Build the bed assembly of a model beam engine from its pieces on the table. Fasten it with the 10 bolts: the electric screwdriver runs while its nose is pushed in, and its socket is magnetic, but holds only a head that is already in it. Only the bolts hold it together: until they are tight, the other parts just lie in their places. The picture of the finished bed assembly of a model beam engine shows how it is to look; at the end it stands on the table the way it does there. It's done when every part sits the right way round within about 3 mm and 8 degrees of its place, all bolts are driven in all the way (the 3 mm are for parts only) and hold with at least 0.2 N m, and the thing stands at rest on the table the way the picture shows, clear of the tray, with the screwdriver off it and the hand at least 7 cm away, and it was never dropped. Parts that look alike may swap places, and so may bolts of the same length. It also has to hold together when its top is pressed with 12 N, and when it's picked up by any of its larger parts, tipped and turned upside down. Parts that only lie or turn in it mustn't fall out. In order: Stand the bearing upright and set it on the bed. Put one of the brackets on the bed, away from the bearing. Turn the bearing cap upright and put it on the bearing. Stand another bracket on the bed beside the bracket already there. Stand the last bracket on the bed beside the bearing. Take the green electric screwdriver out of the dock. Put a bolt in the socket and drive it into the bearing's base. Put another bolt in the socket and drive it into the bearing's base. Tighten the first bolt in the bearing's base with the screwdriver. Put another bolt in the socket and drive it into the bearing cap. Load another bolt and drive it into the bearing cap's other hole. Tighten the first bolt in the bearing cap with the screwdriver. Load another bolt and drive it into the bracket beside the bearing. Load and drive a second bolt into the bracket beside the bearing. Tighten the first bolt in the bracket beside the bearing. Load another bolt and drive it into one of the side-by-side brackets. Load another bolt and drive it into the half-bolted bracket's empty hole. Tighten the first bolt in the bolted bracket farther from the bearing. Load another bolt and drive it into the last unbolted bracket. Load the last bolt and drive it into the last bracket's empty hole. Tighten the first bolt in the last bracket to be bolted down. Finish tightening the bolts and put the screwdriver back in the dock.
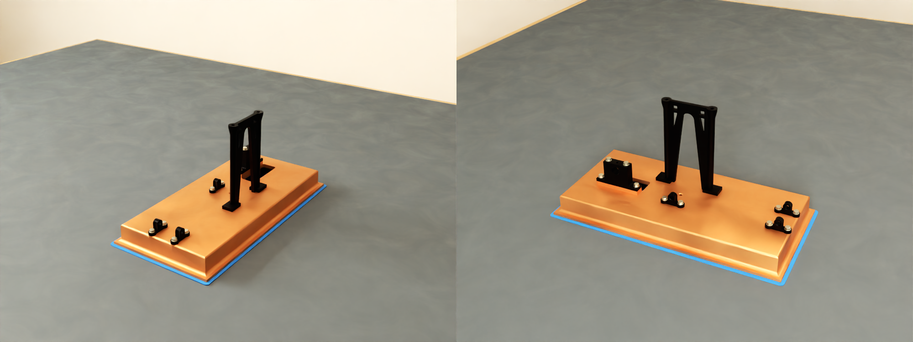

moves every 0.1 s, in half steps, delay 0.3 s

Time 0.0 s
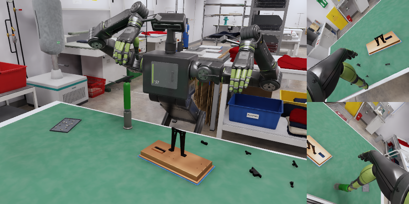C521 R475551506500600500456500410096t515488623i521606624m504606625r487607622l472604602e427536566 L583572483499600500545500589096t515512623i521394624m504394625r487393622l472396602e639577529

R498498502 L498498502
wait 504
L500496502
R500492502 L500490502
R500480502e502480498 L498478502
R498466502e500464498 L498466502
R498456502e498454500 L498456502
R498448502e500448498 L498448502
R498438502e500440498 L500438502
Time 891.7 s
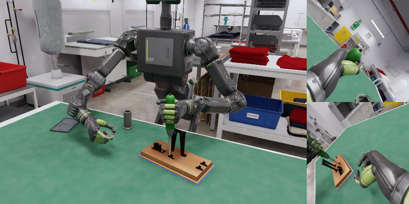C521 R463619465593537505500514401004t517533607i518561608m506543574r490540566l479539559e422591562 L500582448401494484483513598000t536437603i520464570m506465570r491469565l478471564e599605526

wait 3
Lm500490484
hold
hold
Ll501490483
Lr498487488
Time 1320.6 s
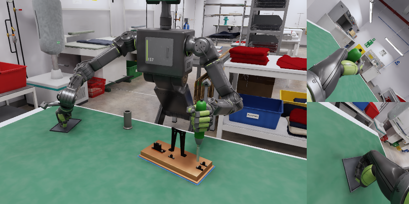C521 R386642521500600500446500584000t517538606i519551608m507544569r490541562l479540556e404581574 L526580423415493448447513584000t535437603i520464570m505465569r491469565l478470563e596608528

hold
R500498502t500501500i500499500
Rt500499500i500501500
Rt500497500i500503500
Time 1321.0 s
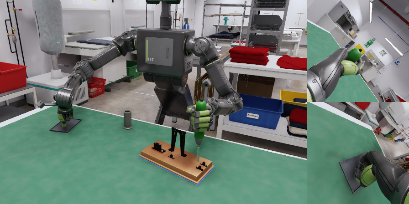C521 R387641521499600500459500591000t517539606i519552608m507544569r490541562l479540556e404579572 L525580423415493448447513584000t535437603i520464570m505465569r491469565l478470563e596608528

Rt500494501i499505500 Lm500488490
Rt500496500i499508500m500500502r500500502l500500501
Rl500500502
Rm500499503
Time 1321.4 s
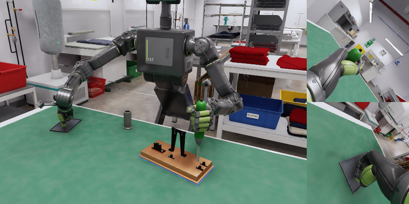C521 R387641521500600500458500591000t517538606i519552608m507544569r490541562l479540556e404579572 L526580423415493448447513584000t535437603i520464570m505465569r491469565l478470563e596608528

Rm500500502r500500502
R500492502m500500502r500500502l500500501
R499482504m500500502e490482498 Lr498488489
R503476505e484470499
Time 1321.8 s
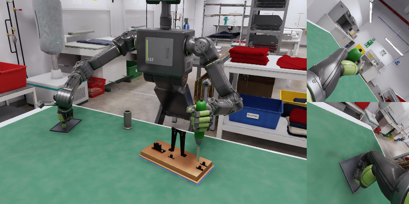C521 R387641521500600500458500591003t517534606i518560608m507543572r490540564l478540558e404579572 L526580423415493448447513584000t535437603i520464570m505465569r491469565l478470563e596608528

R509472506r500500501l500499501e484468501
R511476508
R511484508e492482501
R507492505 Ll501490485
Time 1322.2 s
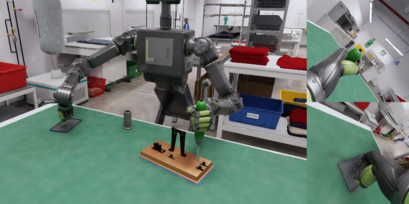C521 R388637522499600500458500591003t517534606i518560608m507543574r490540565l478540559e401574572 L526580423415493448447513584000t535437603i520464570m505465569r491469565l478470563e596608528

Rl501500500
R502498502
Lr499488489
Lm500489489
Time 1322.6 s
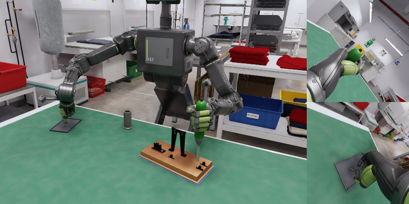C521 R389635522499600500458500591003t517534606i518560608m507543574r490540566l478539559e400572573 L526580423415493448447513584000t535437603i520464570m505465569r491469565l479470563e596608528

Ll500490485
hold
hold
hold
Lm500488490
hold
hold
hold
hold
hold
hold
hold
hold
Ll500490486
Lm499488490
hold
hold
Ll500491485
hold
hold
Li501492486
hold
hold
hold
hold
Lm500489489
hold
hold
hold
hold
hold
hold
Lm500488490
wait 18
Ll500491484
hold
hold
Lr499487489
hold
Ll501490485
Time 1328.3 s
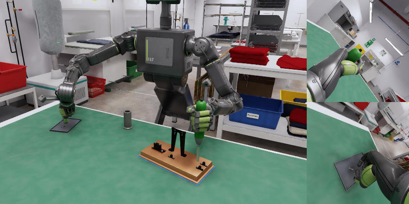C521 R390635522500600500458500591003t517534606i518560608m507543574r490540566l479539559e400572573 L525580423415493448447513584000t535437603i520464570m505465569r491469565l478470563e596608528

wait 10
Lr498488489
Lm499489489
Ll500490485
hold
hold
Lm500488490
hold
hold
hold
Li500492486
hold
hold
hold
hold
hold
Li501492486r499487489
hold
hold
hold
hold
hold
Ll499491485
hold
hold
hold
Ll500490486
hold
Ll501490486
Ll501490485
hold
hold
hold
hold
hold
hold
hold
hold
hold
Li501493486r498488489
hold
hold
R500494500499496496500
R501490496498492487500 Ll500491485
R503484492495486481500e491484502
R506480489494482475500e487472502
R506478487495480471500
R504478489495480471500e490470500
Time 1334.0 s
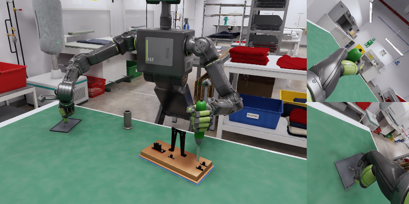C521 R390634521506600499455503589003t517534606i518560608m507543574r490540566l479539559e399570573 L526580423415493448447513584000t535437603i520464570m505465569r491469565l478470563e596608528

R504478491493478472500
R503476494493476472500
R502476498495476473500
R502476500494476475500
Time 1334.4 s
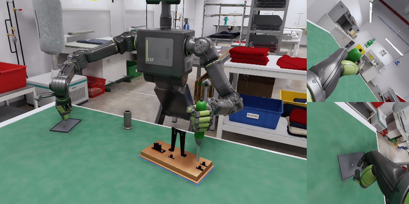C521 R392630519525597498445516582003t517534606i518560608m507543574r490540566l479539559e397565574 L526580423415493448447513584000t535437603i520464570m505465569r491469565l478470563e597608527

R502478502492476476500
R502480502490474478500
R502482500490474478500
R498484500487474479500 Lr499487489
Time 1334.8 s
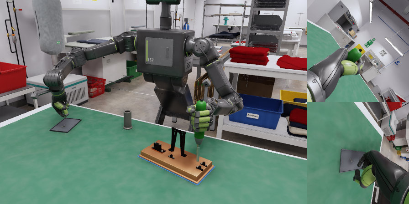C521 R393624517546589500435534568003t517534606i518560608m507543574r490540566l479539559e394562577 L525580423415493448447513584000t535437603i520464570m505465569r491469565l478470563e597608527

R496486499485474481500e492490513
R496488497483474483500
R496488497482474485500
R496488497482474485500
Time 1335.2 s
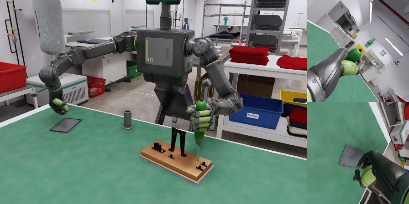C521 R394621517560580503430551550003t517534606i518560608m507543574r490540566l479539559e393561580 L525580423415493448447513584000t535437603i520464570m505465569r491469565l478470563e597608527

R494490497480472486500
R492490499480472488500
R494490499479474490500
R496490499477474492500
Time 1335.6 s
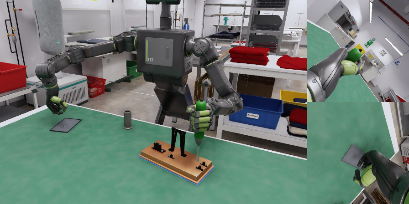C521 R393618516568573506429564527003t517534606i518560608m507543574r490540566l479539559e391561583 L525580424415493448447513584000t535437603i520464570m505465569r491469565l478470563e597608527

R494492499477472494500
R490496498479472494500
R490496500478472496500
R492496501478472498500
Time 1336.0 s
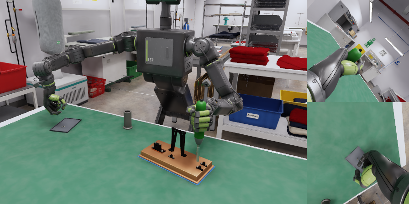C521 R392616516572569509430572501003t517534606i518560608m507543574r490540566l479539559e390561588 L525580424415493448447513584000t535437603i520464570m505465569r491469565l478470563e597608527

R492496501478472500500
R491498502478472500500
R489498502477472502500
R489500502477474504500
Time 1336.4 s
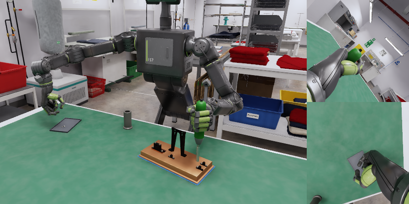C521 R389616515571569514435571474003t517534606i518560608m507543574r490540566l479539559e389562591 L525580424415493448447513584000t535437603i520464570m505465569r491469565l478470563e597608527

R491502502479474504500
R491502502479472504500
R489502504479472506500
R491504504478472508500
